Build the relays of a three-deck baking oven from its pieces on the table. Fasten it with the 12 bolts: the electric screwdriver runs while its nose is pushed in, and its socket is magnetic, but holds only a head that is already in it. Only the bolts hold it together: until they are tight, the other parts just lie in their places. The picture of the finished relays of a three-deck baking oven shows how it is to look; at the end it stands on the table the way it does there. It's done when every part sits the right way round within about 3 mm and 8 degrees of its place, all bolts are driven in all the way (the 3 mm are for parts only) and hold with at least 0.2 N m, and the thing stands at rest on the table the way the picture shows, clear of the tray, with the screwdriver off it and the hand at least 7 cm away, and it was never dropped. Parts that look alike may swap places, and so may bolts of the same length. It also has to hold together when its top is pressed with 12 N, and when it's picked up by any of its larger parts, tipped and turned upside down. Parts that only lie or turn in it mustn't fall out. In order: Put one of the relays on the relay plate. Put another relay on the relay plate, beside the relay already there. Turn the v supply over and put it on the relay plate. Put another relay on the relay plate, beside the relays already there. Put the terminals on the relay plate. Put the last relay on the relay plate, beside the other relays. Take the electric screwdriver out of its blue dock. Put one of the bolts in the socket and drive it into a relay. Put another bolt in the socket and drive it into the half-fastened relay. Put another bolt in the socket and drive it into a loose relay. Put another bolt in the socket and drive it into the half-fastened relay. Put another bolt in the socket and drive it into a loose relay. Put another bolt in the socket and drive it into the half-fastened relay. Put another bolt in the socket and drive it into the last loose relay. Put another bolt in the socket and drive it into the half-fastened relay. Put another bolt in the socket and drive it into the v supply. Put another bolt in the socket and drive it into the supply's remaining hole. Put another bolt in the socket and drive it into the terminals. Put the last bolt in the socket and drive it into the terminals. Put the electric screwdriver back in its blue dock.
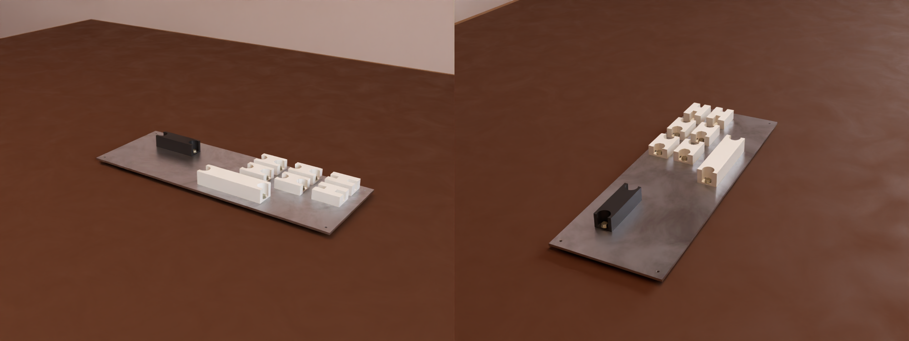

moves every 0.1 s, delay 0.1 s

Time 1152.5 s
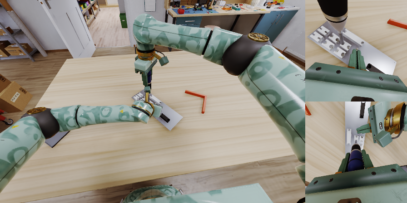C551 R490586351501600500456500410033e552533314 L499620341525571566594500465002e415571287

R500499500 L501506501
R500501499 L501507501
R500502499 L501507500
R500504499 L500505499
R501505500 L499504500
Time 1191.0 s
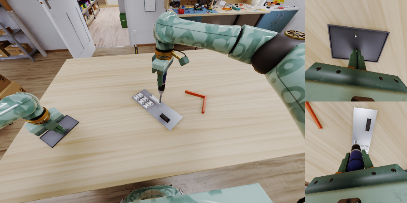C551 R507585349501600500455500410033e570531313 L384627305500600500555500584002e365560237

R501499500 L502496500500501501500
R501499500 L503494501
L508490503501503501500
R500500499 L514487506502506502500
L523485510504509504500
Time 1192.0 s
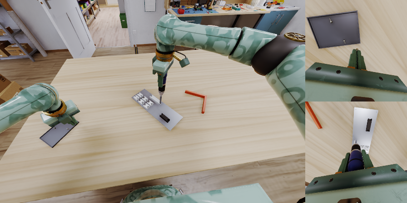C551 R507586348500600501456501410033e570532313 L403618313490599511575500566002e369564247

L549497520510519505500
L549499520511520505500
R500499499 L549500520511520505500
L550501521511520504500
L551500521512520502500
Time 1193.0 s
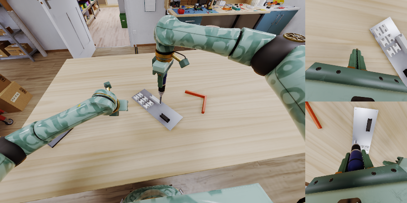C551 R507586348500600501456501410033e570532313 L456617336500584554600501499002e395580269

L552497517511518497500
L551498516509516497500
L546499516507513497500
L540500515505509498500
L529501511503505498500
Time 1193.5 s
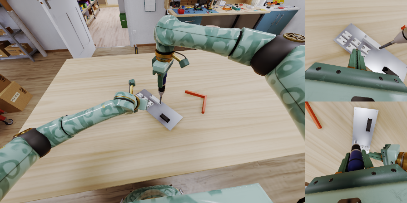C551 R507586348500600501456501410033e570532313 L483616346521573565595500469002e408582277

L520502507502502499500
L510503504
L504501502
hold
hold
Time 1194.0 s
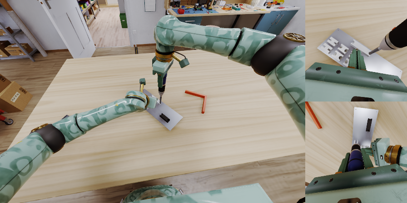C551 R507586348500600501456501410033e570532313 L493617350525571566594500465002e416582280

hold
L500500499
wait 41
L500500500
hold
L500502500
L500505500
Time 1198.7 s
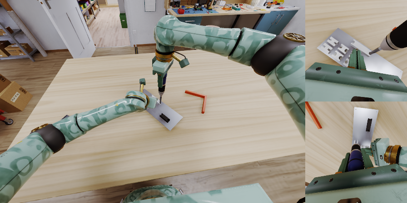C551 R507586348500600500456501410033e570532313 L493617350525571566594500465002e416582280

R500499500 L500507500
R500501500 L500507500
R500502499 L500506500
R500504499 L500504499
R500506500 L500503499
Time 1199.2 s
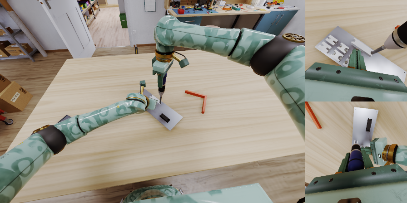C551 R507586349500600500456500410033e570532313 L493621351525571566594500465002e416583279

R500506500 L499503500
R500506500 L500502500
L500502499
hold
hold
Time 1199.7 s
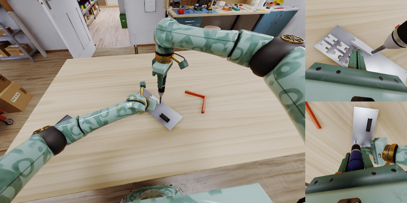C551 R507588349500600501456501410033e570533313 L493622351525570567594500465002e416584279

hold
R500504499
hold
R501504500
R501504500
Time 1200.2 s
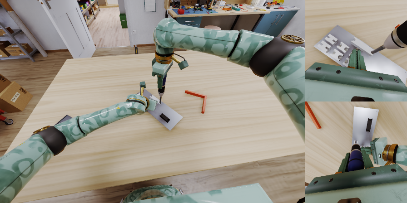C551 R507588348501600501456501410033e570533313 L493622351525570567594500465002e416584279

R500505500
hold
hold
hold
R500505500
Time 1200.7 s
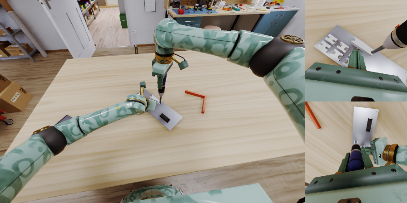C551 R507588349501600501456501410033e570533313 L493622351525570566594500465002e416584279

hold
R500505500
hold
hold
R500505499
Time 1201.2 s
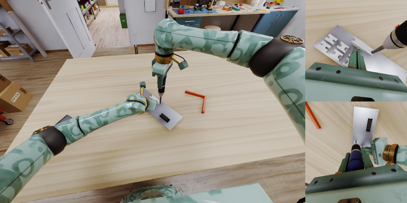C551 R507588349501600501456501410033e570533313 L493622351525570566594500465002e416584279

hold
hold
hold
hold
hold
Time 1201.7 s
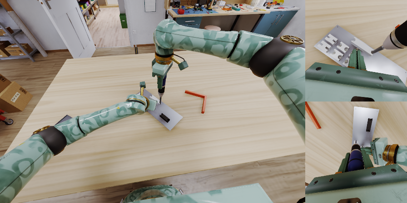C551 R507588348501600501456501410033e570534313 L493622351525570566594500465002e416584279

hold
hold
hold
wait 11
R500502499
R500499500
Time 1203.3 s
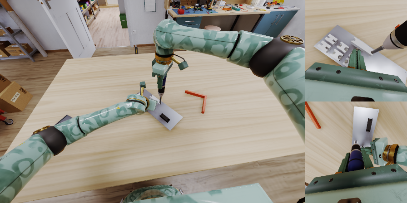C551 R507588348501600501456501410033e570533313 L493622351525570566594500465002e416584279

R500496500
R500492500
R501487500
R501481500
R501483499
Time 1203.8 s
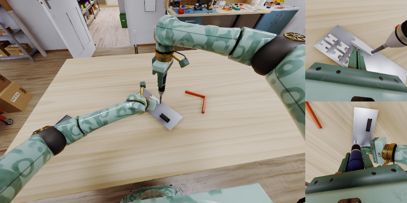C551 R507585348500600501456501410033e570531313 L493621350525571566594500465002e416584279

R500487499 L500502500
R500493499 L499501500
R500495500 L499498499500501500500
R499493500 L498495498502500499500
R498488498 L495490493507500497500
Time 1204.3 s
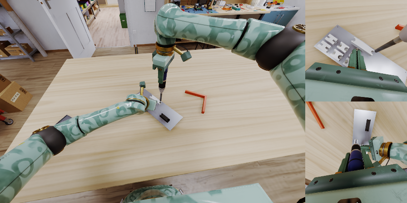C551 R507580348500600501456501410033e570528313 L493621350525571566593500464002e416583279

R496482496 L491487487512500496500
R492475494 L488484480518500493500
R486470493 L486484475523500491500
R479472490 L483485473525500490500
R473477486 L483488473523500491500
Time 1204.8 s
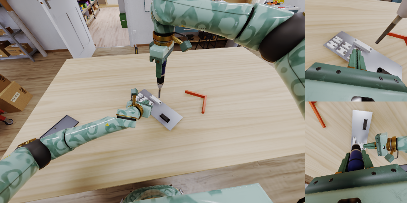C551 R503569346500600501456501410033e567521312 L488615343531549581594500465002e405589268

R467485483 L485492478518500493500
R464493482 L489494484512500495500
R466500483 L494497490506500497500
R471504485 L497498495503500499500
R479506488 L500499498
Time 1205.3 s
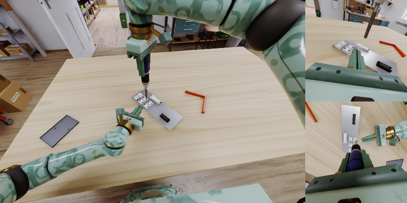C551 R486563338501600501456501410033e554515311 L481611333535522591594499465002e397595252

R487506492
R494504496
R498501498
hold
R500498499
